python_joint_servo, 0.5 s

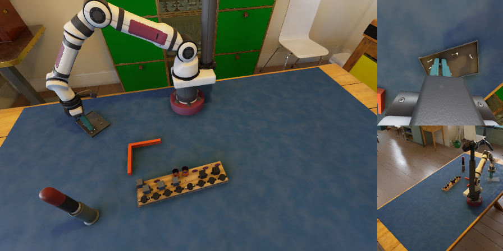R joints 81 53 85 -13 49 -21, 73 -462 16, 0 0 -100, -95 -30 0, 6. Camera 654 -95 614, -63 9 -77, 18 98 -3
arm.servo_j([1.411, 0.924, 1.483, -0.229, 0.855, -0.365])
arm.gripper.move(0.006)

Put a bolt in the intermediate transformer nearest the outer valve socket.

arm.servo_j([1.270, 0.807, 1.581, -0.233, 0.880, -0.157])
arm.gripper.move(0.000)
